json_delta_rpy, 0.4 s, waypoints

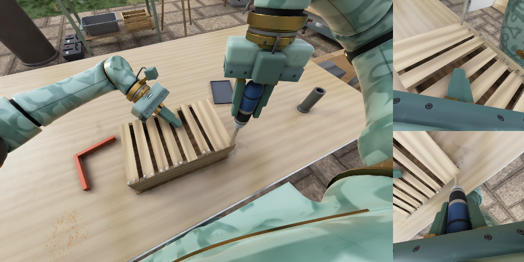R 333 -197 234, -18 10 -98, -50 -87 0, 32. L 460 -79 96, -63 -53 -57, -64 77 0, 0. Base. Head -24 57. Camera 198 -29 451, 50 -22 -84, -41 -91 0

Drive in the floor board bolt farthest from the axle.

{"right": {"position": {"x": 0.7, "y": 0.4, "z": -3.3}, "grip": 0.20}, "left": {"position": {"x": 0.0, "y": 0.1, "z": -4.5}, "rotation": {"roll": 0.4, "pitch": -0.3, "yaw": 0.0}}, "base": {"forward": 0.0, "left": -0.1, "turn_left": 0.0}, "head": {"pan": 0.1, "tilt": 0.0}}
